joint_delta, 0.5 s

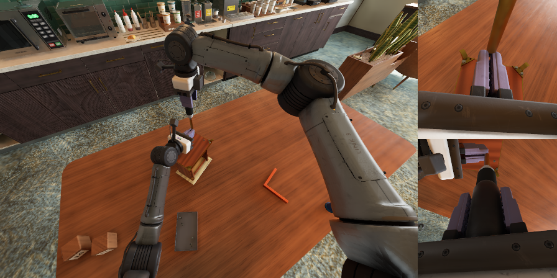R joints 103 27 -91 73 100 -97 1, 621 -157 440, 1 1 -100, 73 -69 0, 34. L joints 35 -7 -31 83 41 -47 154, 617 -141 260, 53 -80 -28, -83 -55 0, 3. Torso joints 384. Base. Head -27 54. Camera 225 -33 764, 52 -27 -81, -45 -89 0

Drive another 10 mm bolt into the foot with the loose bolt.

R495500499502497504501466 L487502501491549564450503 B500500500 E500500
